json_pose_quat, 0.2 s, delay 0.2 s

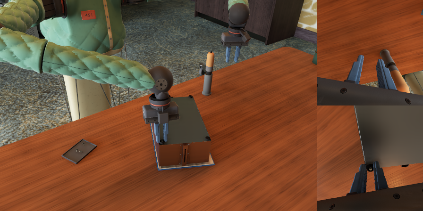R 858 -105 138, 17 -6 -98, 35 94 0, 15. L 658 423 212, 0 0 -100, -50 -87 0, 28. Camera 1476 -539 791, -68 46 -57, 56 83 0
{"right": {"position": [0.858, -0.105, 0.138], "rotation": [0.090, 0.178, 0.980, -0.016], "gripper": 0.015}, "left": {"position": [0.658, 0.423, 0.212], "rotation": [0.000, -0.966, 0.259, 0.001], "gripper": 0.028}}

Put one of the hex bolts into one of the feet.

{"right": {"position": [0.827, -0.136, 0.139], "rotation": [0.105, 0.289, 0.950, 0.047]}, "left": {"rotation": [0.001, -0.966, 0.259, 0.001]}}
